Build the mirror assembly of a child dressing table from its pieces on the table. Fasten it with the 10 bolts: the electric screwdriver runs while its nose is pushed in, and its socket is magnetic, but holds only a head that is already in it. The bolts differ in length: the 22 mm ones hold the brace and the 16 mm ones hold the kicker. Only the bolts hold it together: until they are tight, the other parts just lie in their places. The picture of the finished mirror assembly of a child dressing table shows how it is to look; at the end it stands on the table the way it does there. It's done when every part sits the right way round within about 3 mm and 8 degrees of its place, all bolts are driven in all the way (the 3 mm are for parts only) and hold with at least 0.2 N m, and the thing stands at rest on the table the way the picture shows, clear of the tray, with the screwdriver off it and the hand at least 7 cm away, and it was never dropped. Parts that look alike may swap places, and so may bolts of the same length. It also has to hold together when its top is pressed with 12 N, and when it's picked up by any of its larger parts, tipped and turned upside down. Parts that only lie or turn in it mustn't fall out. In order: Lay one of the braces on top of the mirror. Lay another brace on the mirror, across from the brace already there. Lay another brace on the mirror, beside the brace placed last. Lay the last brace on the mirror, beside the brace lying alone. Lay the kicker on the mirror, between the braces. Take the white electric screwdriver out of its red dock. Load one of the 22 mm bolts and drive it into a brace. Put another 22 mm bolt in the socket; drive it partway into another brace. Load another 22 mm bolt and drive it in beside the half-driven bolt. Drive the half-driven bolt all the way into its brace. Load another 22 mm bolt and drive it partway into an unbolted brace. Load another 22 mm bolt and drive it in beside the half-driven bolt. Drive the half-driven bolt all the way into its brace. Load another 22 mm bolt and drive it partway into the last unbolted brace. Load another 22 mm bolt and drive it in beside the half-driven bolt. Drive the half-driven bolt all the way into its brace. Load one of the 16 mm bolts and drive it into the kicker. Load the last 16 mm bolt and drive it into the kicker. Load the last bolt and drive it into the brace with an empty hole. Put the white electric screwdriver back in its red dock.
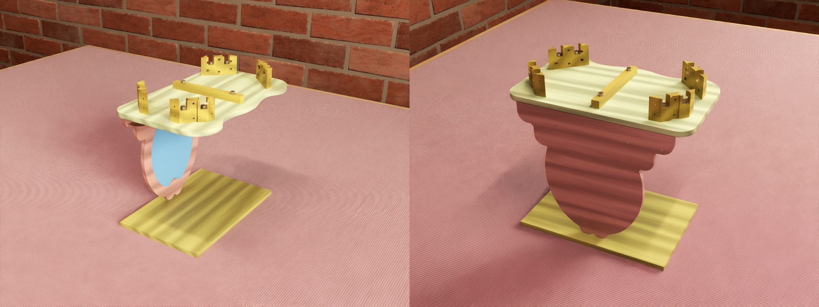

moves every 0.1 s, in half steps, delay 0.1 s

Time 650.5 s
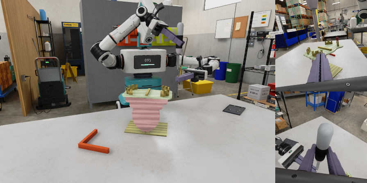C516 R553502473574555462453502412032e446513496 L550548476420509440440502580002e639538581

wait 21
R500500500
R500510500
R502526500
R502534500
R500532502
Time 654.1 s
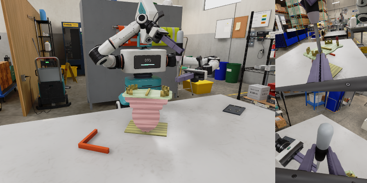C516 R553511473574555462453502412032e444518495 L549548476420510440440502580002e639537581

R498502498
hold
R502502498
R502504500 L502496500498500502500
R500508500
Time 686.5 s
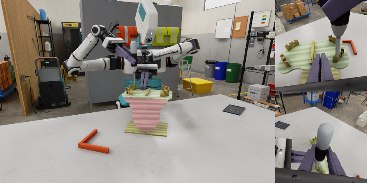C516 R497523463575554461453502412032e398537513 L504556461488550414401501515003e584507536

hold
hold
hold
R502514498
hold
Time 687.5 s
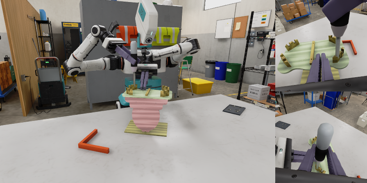C516 R497523463575554462453502411032e398537514 L504556461488550414401501515003e584507536

hold
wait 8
Re527540480
hold
hold
R502512498
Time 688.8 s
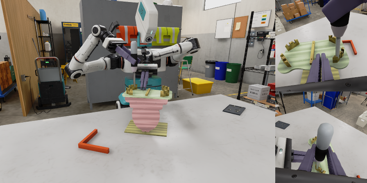C516 R497523463575554461453502412032e401542511 L504556461488550414401501515003e584506536

R502508498
R502502498
R502496500
R502492500
R502486500
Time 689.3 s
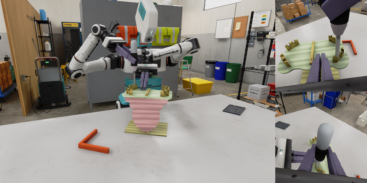C516 R497522463574555462453502412032e402541510 L504556461488550414401501515003e584506536

R500476500
R498470502
R498480498
R497488496
R488494492
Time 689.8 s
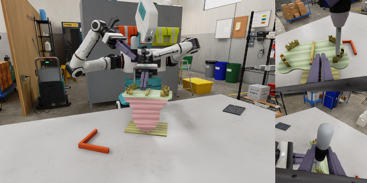C516 R497518463574555462453502412032e404538508 L504556461488550414401501515003e584506536

R479498486
R478504484 L500510500502500500500
R485508489
R491506494
R495504497 L502510502
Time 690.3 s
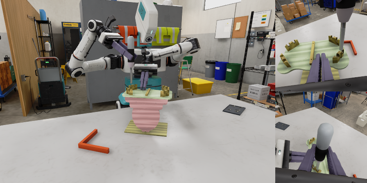C516 R493518460575555462453502412032e403539510 L504556461488550414401501515003e584506536

hold
R500502500
hold
hold
hold
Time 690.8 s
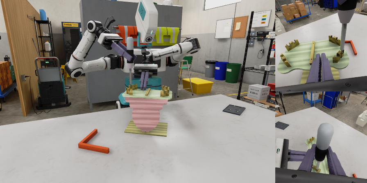C516 R493519460574555462453502412032e402539510 L504556461488550414401501515003e584506536

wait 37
R500502500
R500506498
R500510498
R500510500
R500510500
R500516498
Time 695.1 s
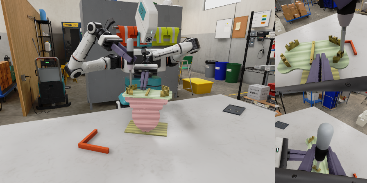C516 R493520460575555462453502412032e401540511 L504556461488550414401501515003e584506536

R500518498
hold
hold
R502510498
R502510498
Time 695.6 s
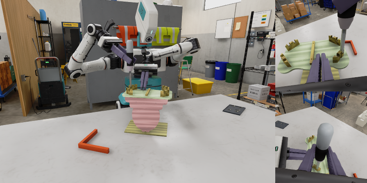C516 R492522460575554462453502412032e400541512 L504556461488550414401501515003e584506536

R502512498
R502512500
R502512498
R502514498
hold
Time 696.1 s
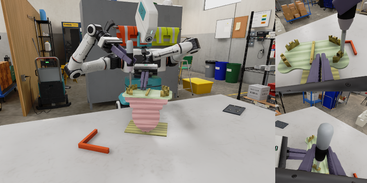C516 R492523460575554461453502412032e400542512 L504556461488550414401501515003e584506536

hold
R502514498
hold
hold
R502514498
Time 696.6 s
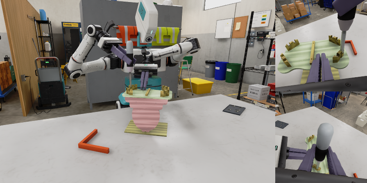C516 R492523460575554462453502412032e400542512 L504556461488550414401501515003e584506536

hold
R502514498
hold
R502516498
hold
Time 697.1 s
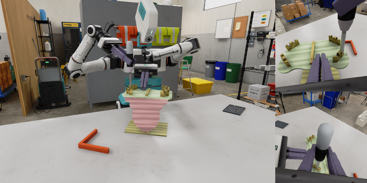C516 R492523460575554461453502412032e399542513 L504556461488550414401501515003e584506536

hold
hold
hold
hold
R502516498
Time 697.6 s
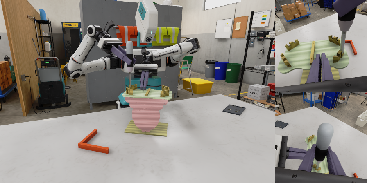C516 R492523460575554461453502412032e399542513 L504556461488550414401501515003e584506536

hold
hold
hold
hold
hold
hold
R502514498
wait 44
